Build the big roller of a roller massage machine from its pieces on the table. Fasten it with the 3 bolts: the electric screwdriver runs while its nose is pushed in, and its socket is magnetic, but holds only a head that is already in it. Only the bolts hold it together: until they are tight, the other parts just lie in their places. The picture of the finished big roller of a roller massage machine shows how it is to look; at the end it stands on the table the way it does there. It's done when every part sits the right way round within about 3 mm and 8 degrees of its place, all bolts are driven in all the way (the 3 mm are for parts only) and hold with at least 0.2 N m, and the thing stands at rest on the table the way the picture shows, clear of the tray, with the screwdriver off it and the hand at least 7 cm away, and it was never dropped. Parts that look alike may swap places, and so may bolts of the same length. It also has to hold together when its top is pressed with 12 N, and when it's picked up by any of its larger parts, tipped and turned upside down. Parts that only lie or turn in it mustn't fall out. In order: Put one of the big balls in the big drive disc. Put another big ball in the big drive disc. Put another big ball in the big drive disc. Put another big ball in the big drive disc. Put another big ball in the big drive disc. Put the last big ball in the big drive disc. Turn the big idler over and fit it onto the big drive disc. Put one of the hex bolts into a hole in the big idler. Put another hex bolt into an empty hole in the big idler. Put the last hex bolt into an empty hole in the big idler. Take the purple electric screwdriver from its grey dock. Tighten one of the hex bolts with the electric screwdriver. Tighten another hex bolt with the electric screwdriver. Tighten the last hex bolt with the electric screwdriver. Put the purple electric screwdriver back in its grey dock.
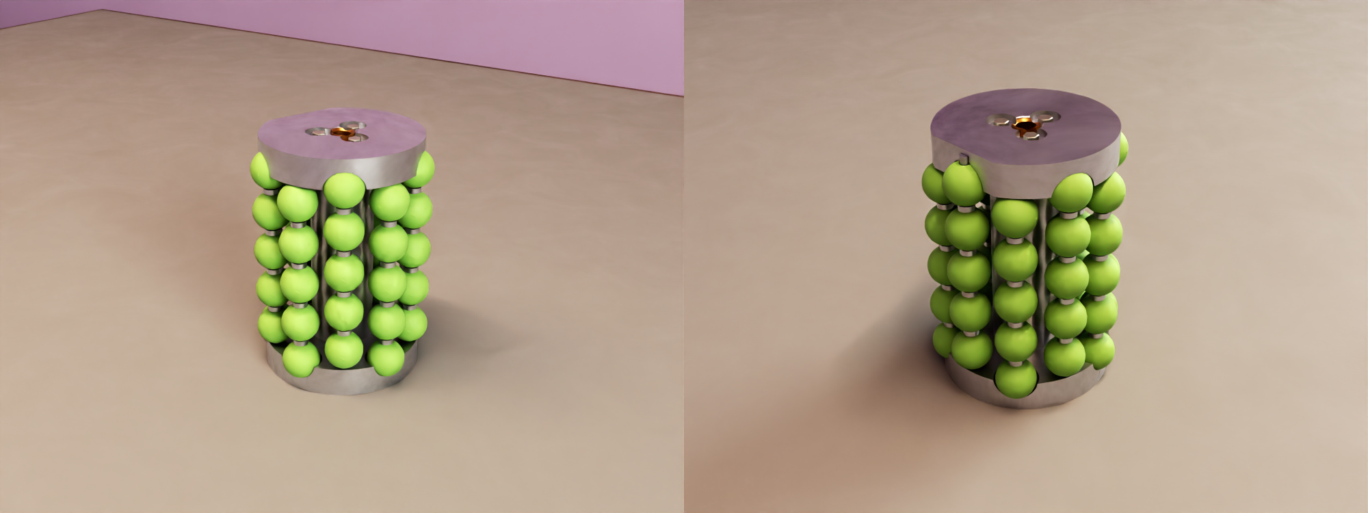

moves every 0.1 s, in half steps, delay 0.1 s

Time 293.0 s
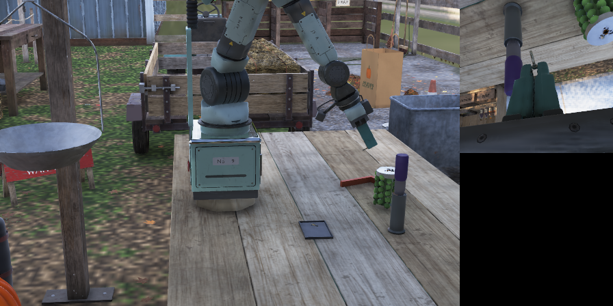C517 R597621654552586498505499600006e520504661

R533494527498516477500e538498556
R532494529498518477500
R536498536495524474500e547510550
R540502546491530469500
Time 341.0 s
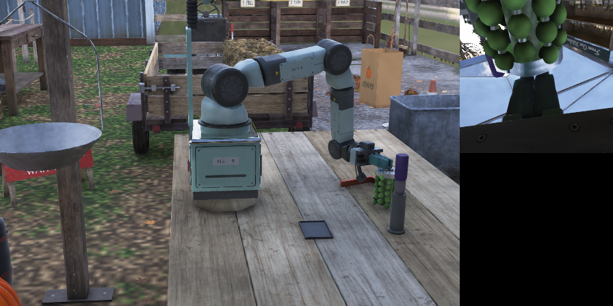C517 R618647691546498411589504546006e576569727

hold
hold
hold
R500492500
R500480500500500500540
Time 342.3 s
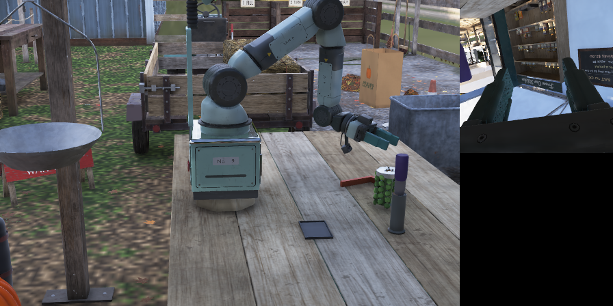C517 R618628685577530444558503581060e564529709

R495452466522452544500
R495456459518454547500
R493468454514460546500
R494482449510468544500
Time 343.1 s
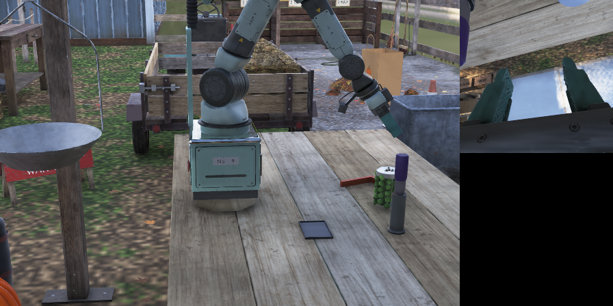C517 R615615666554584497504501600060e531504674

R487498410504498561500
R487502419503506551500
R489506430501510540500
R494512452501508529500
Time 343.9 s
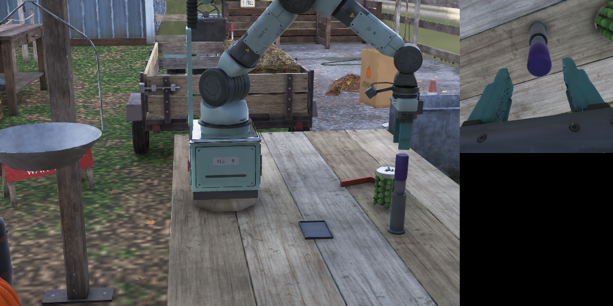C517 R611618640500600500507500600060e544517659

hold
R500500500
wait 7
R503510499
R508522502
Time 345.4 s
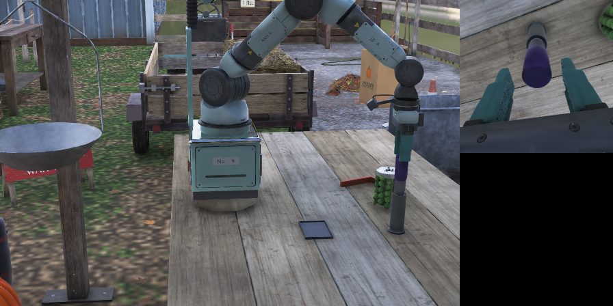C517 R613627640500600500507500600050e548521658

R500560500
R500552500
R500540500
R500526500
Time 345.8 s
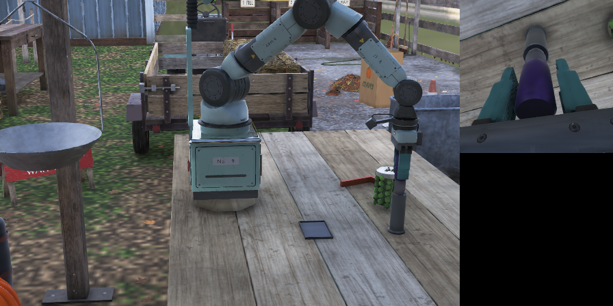C517 R613640641500600500507500600046e553527656

R500514500
hold
hold
R500500500500500500460
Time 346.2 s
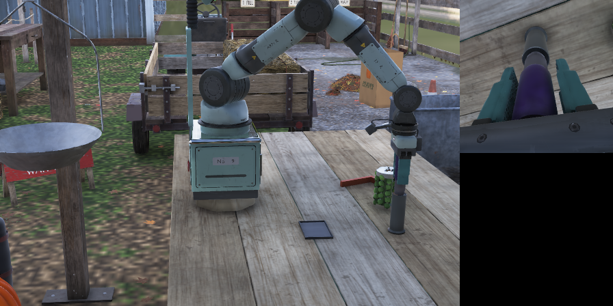C517 R613643641500600500507500600046e554529655

R500500500500500500460
R500500500500500500460
R502500501500500500490
R502500501500500500490
R500500500500500500490
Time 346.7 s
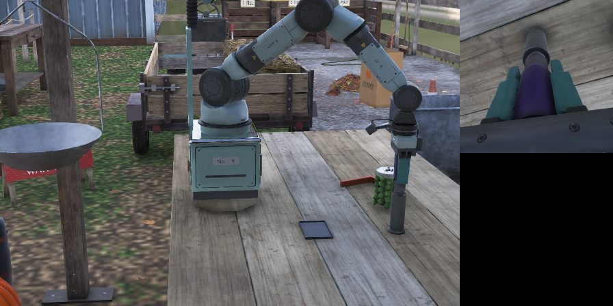C517 R613643641500600500507500600034e554529655

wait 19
R502494501
R501482503
R500464500
R498440499
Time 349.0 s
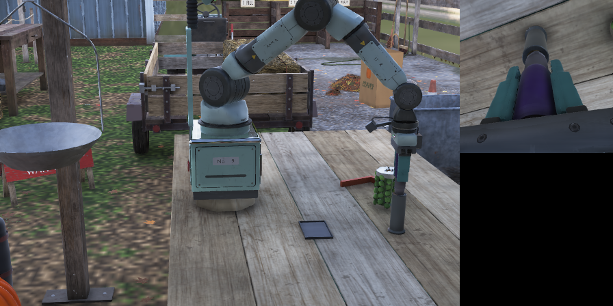C517 R613640641500600500507500600034e554528656

R498420499
R501408498e463462507
R501400498
R502396501
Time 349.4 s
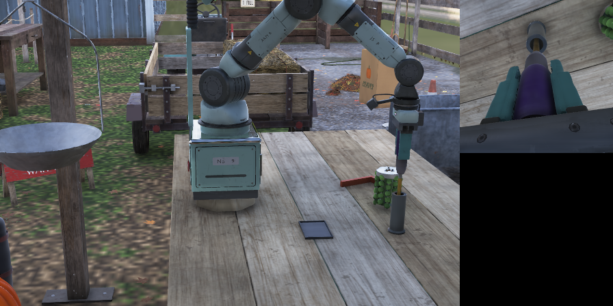C517 R613623640500600500507500600034e547521658

R501398506
R501400510
R504404521
R505416541
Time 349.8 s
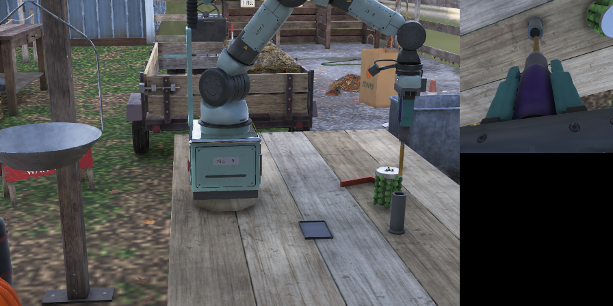C517 R613600642500600500507500600034e540513662

R510432560500498500500
R514454579
R515474594
R515488598
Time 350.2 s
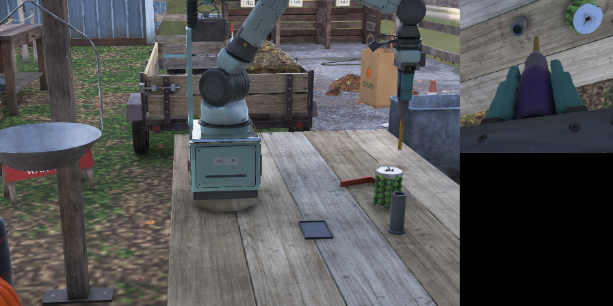C517 R615587657500600499506500600034e537509669

R514504596502498501500
R516520597
R514538584
R511560566
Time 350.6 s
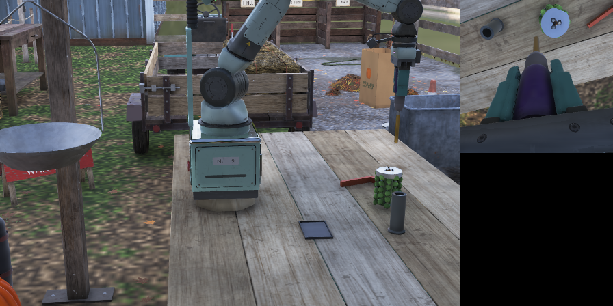C517 R618590678500600500505500600034e540508677

R508574545e529520502
R504574524
R503562511
R501542503
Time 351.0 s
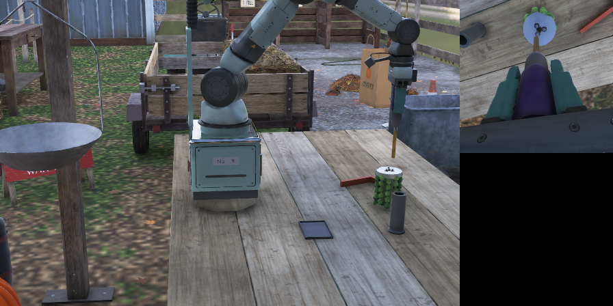C517 R620606686500600500505500600034e546512679

R499524502
R500510500500498500500
hold
R500498500
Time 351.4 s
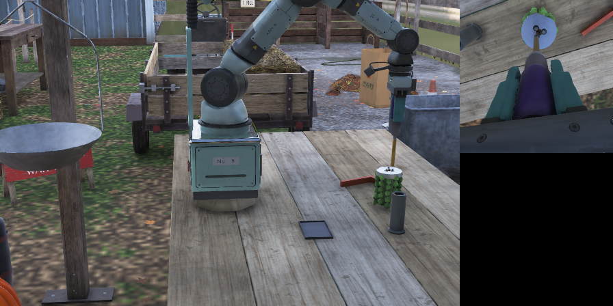C517 R620611686500600500504500600034e548514678

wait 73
R500500500
R499504502
R501508503
R502508501
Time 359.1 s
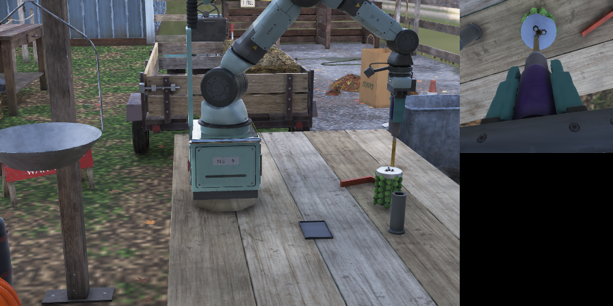C517 R620611687500600500504500600034e549514678

R500506500
hold
R500502500
R500504500
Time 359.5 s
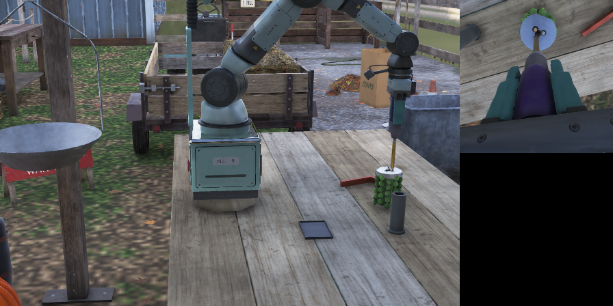C517 R620613687500600500504500600034e549514678

R500506500
R500506500
R500510500
R500512500
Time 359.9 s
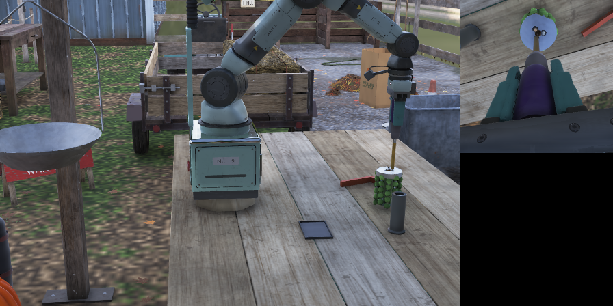C517 R620613687500600500504500600034e550515678

R500512500
hold
R498510499
hold
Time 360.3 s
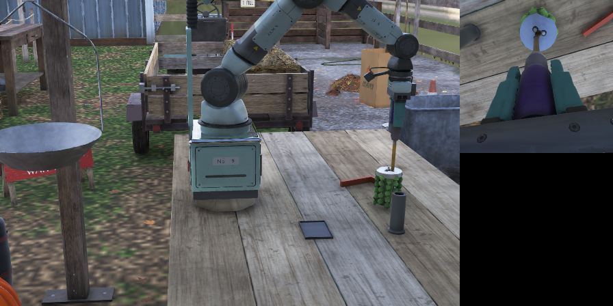C517 R620614687500600500504500600034e550515679

hold
hold
hold
hold
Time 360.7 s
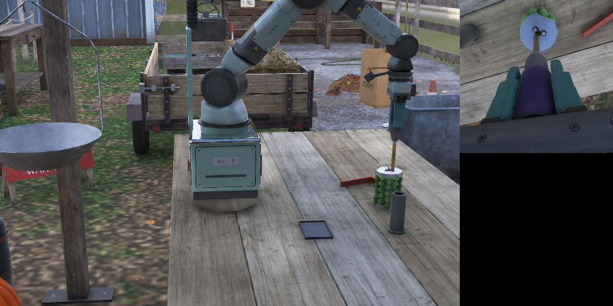C517 R620615687500600500504500600034e550515678

hold
hold
hold
hold
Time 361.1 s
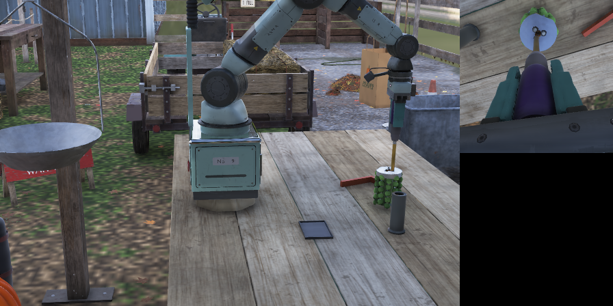C517 R620615687500600500504500600034e550515678

hold
hold
hold
hold
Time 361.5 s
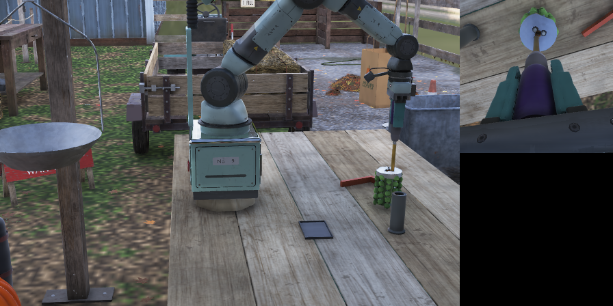C517 R620615687500600500504500600034e550515678

R500508500
hold
hold
R498508499
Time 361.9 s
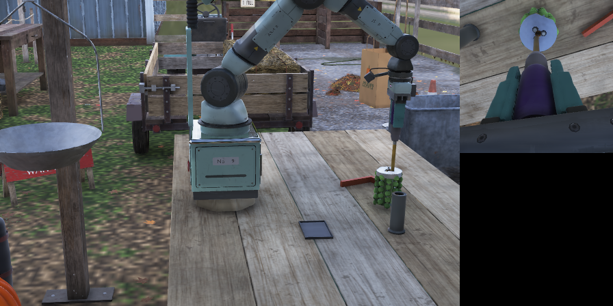C517 R620615687500600500504500600034e550515678

hold
R498508499
hold
hold
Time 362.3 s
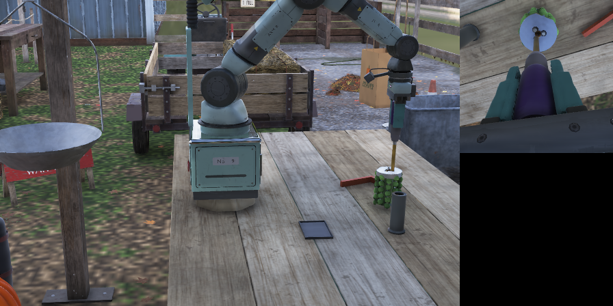C517 R620615687500600500504500600034e550515678

R500508500
R500510500
hold
hold
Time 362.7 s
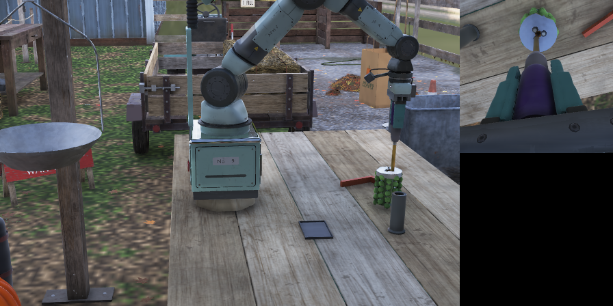C517 R620615687500600500504500600034e551515678

hold
R498510499
hold
hold
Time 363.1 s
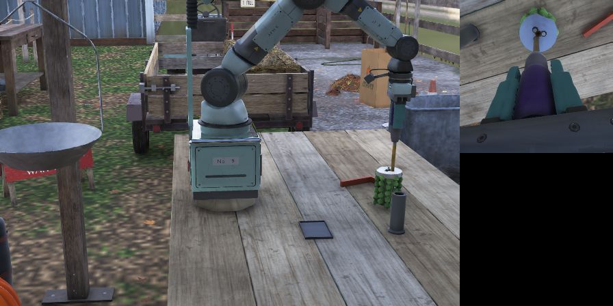C517 R620616687500600500504500600034e551516678

hold
R500510500
hold
R498510499
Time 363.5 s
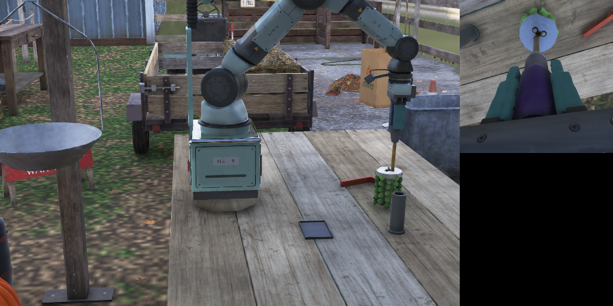C517 R620616687500600500504500600034e551516678

hold
hold
hold
R500510500
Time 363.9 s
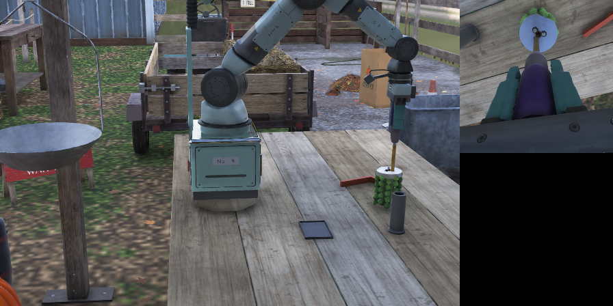C517 R620616687500600500504500600034e551516678

hold
R498510499
hold
R498512499
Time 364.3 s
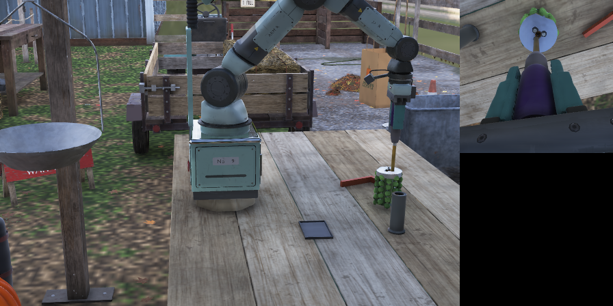C517 R620616687500600500504500600034e551516678

hold
hold
R498512499
hold
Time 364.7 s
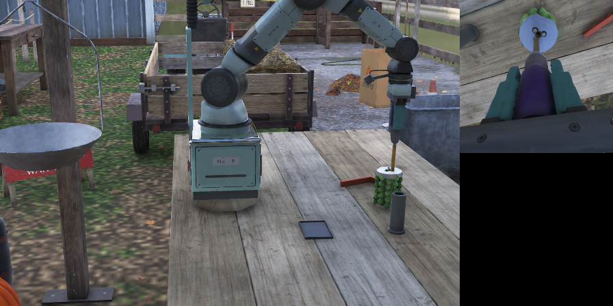C517 R620616687500600500504500600034e551516678

R500514500
hold
R498516499
hold
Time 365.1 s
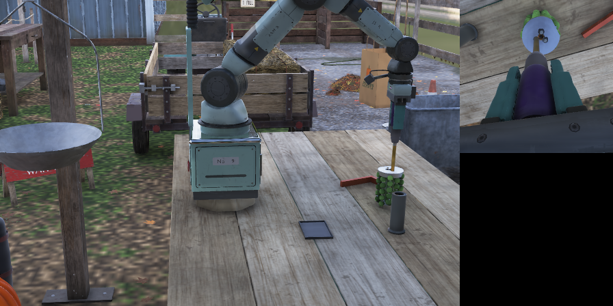C517 R620616687500600500503500600034e551516678

hold
hold
hold
hold
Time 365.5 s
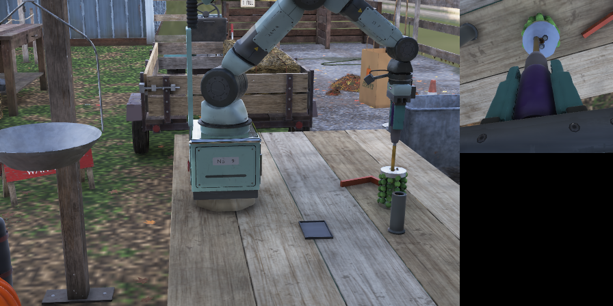C517 R620616687500600500503500600034e551516678

hold
hold
R497512498
R497508498
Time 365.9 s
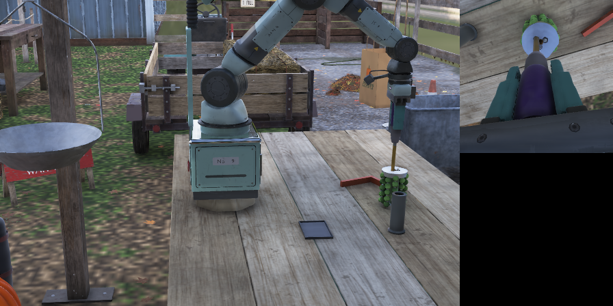C517 R620616687501600501504499600034e551516678

R497502498
R498496496
R498494496
R497488498
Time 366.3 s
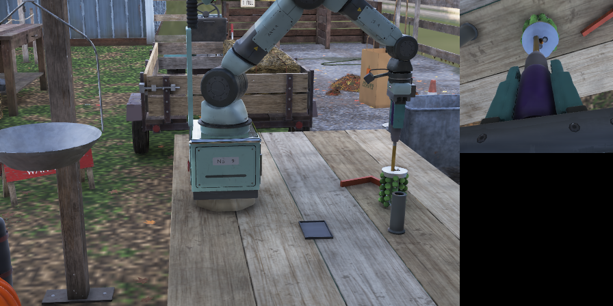C517 R620615687501600501504499600034e550515678

R497478498
R500470500
R497474501
R487484502
